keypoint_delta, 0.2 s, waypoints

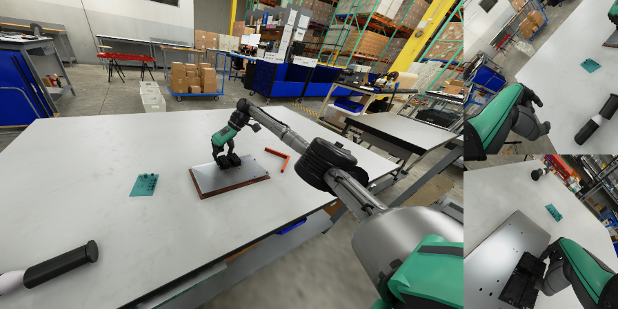R 10 389 516, 9 99 7, -89 11 -43, 19, tips 15 23 123, 15 69 125, 7 45 63, -10 42 57, -22 42 52. L -467 150 102, 0 100 0, 20 0 -98, 21, tips 15 -22 124, 15 -72 126, 6 -44 74, -10 -41 66, -22 -39 59. Base. Head -28 22. Camera 437, 7 58 81, 99 -12 0

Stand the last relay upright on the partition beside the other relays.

R500485500504500503496501499t500499500i500500500m500499503r500500502l501498502 L500500500499500504501500495t501500500i500500500m500500500r500500499l500500500 B500500500
